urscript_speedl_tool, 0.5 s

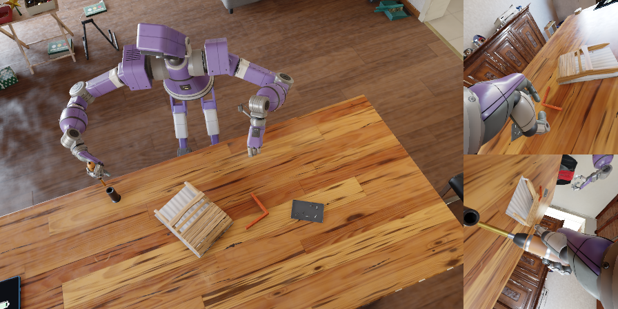R -697 1373 753, -1 37 -93, 100 7 2, 0, tips 63 97 79, 21 38 84, 6 29 68, -11 30 63. L -3 1375 887, 1 100 0, 18 0 98, 13, tips 17 -27 106, 18 -67 108, 7 -44 74, -10 -40 66. Base. Camera 2397, -6 84 53, 100 7 0

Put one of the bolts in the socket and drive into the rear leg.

speedl(in_tool([0.000, 0.000, 0.000, 0.00, 0.00, 0.00]), a=5) # right
rq_move(255) # right
set_thumb([0.000, 0.000, 0.000]) # right
set_index([0.002, -0.002, -0.001]) # right
set_middle([-0.001, -0.001, -0.002]) # right
set_ring([0.000, -0.001, -0.002]) # right
speedl(in_tool([0.000, 0.000, 0.000, 0.00, 0.00, 0.00]), a=5) # left
rq_move(221) # left
set_thumb([0.000, 0.000, 0.000]) # left
set_index([0.000, 0.000, 0.000]) # left
set_middle([0.000, 0.000, 0.000]) # left
set_ring([0.000, 0.000, 0.000]) # left
set_base([0.000, 0.000, 0.000])
